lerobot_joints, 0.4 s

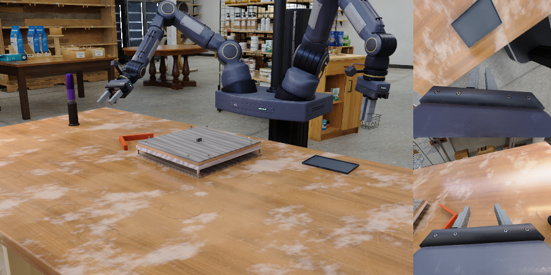R joints 49 42 19 97 -70 -21 24, 607 -409 128, 86 15 -49, 11 -99 -12, 56. L joints 11 24 -51 100 13 52 76, 302 519 146, 0 -9 -100, -64 -77 7, 13. Torso joints 507. Base. Camera 1568 932 431, -74 -62 -27, -64 76 0
{"right_j1.pos": 48.5, "right_j2.pos": 42.3, "right_j3.pos": 19.2, "right_j4.pos": 96.6, "right_j5.pos": -70.1, "right_j6.pos": -20.6, "right_j7.pos": 24.5, "right_grip.pos": 51, "left_j1.pos": 11.2, "left_j2.pos": 24.1, "left_j3.pos": -51.4, "left_j4.pos": 99.7, "left_j5.pos": 13.5, "left_j6.pos": 52.2, "left_j7.pos": 75.6, "left_grip.pos": 12, "t1.pos": 507.2, "forward.pos": 0.0, "left.pos": 0.0, "turn_left.pos": 0.0}

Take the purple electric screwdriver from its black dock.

{"right_j1.pos": 61.7, "right_j2.pos": 47.4, "right_j3.pos": 18.6, "right_j4.pos": 86.7, "right_j5.pos": -89.2, "right_j6.pos": -41.7, "right_j7.pos": 32.7, "right_grip.pos": 51, "left_j1.pos": 11.1, "left_j2.pos": 24.1, "left_j3.pos": -51.4, "left_j4.pos": 99.8, "left_j5.pos": 13.4, "left_j6.pos": 52.1, "left_j7.pos": 75.6, "left_grip.pos": 12, "t1.pos": 507.2, "forward.pos": 0.0, "left.pos": 0.0, "turn_left.pos": 0.0}
